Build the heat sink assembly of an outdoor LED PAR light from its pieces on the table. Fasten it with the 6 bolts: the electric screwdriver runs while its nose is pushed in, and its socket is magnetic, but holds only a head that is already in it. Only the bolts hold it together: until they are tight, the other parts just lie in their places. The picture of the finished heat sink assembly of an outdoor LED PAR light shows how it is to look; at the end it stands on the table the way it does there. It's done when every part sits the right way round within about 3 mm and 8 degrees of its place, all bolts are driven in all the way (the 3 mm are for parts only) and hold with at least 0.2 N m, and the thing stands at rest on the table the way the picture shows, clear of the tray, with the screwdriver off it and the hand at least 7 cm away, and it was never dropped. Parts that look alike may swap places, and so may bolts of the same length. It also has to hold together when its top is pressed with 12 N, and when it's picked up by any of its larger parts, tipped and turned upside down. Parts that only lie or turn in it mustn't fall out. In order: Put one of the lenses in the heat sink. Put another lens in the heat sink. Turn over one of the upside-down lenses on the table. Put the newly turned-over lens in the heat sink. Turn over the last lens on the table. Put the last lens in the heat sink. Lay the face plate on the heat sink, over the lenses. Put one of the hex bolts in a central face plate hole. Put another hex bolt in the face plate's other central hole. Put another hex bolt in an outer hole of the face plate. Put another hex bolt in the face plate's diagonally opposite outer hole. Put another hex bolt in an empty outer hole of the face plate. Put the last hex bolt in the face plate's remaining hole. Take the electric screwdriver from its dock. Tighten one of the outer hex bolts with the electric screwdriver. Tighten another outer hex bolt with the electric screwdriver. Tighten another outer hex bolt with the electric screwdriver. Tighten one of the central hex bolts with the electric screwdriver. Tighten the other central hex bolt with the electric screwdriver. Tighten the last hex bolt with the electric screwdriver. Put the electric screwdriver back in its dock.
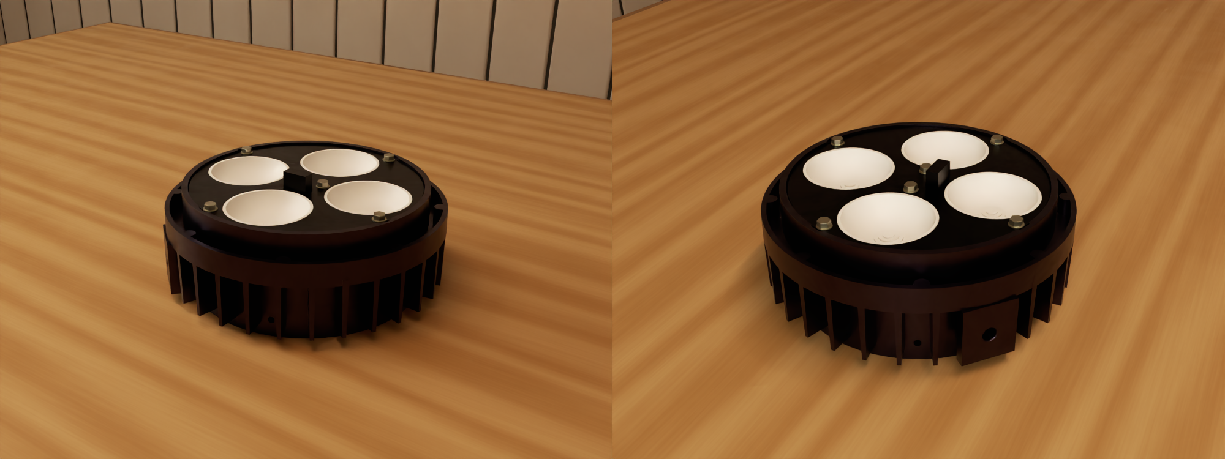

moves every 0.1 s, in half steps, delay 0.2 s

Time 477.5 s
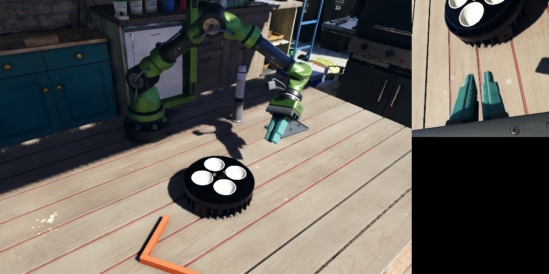C534 R558624433465575445442529576012e509546462

R557506566518512471500
R557506566519510472500
R559506570520510470500
R561508574520512470500
R560510578521512473500
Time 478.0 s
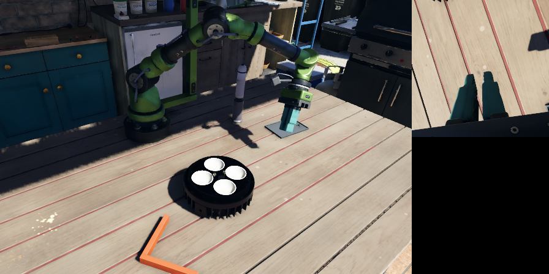C534 R574625451483591462459528587012e511549462

R557510580521512473500
R555510582521512473500
R555510586523512474500e513518502
R552512587523512474500
R549516584521512476500
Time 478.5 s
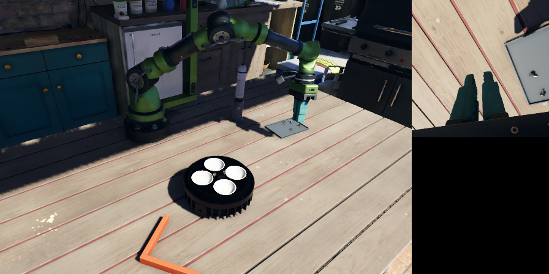C534 R590628474504598482476518595012e515554464

R544522581522510479500
R536530568520508482500
R527538553515506486500
R516544533508504491500
R509544516506502495500
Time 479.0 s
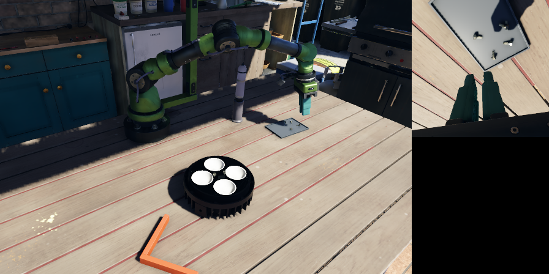C534 R601634495522598500489503599012e520560467

R502536504
R500526500
hold
hold
hold
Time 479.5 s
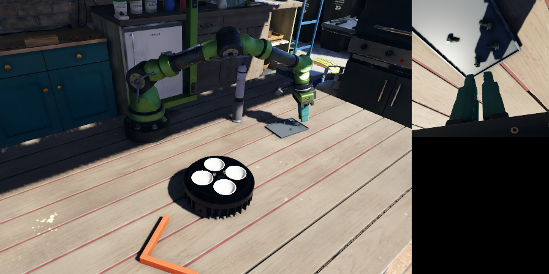C534 R603644498525597503490499600012e521563467

hold
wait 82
R500506500
R500516500
R500522500
R500520500
